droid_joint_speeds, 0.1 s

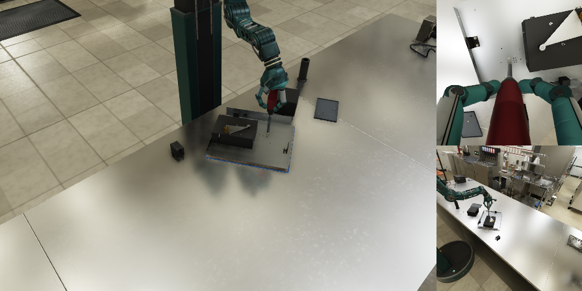R joints 25 21 83 13 -65 161, 531 -181 164, 1 1 -100, -99 12 -1, 28, tips 0 -22 152, 20 12 151, -19 11 152. Torso joints 801. Base. Camera 1154 -1002 932, -54 48 -69, 67 74 0

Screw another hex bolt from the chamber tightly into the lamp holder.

[0.00, 0.00, -0.08, 0.01, 0.07, -0.02, 0.91, 0.000, 0.000, 0.000, 0.000, 0.000, 0.000, 0.000, 0.000, 0.000, 0.000, 0.000, 0.000, 0.00]
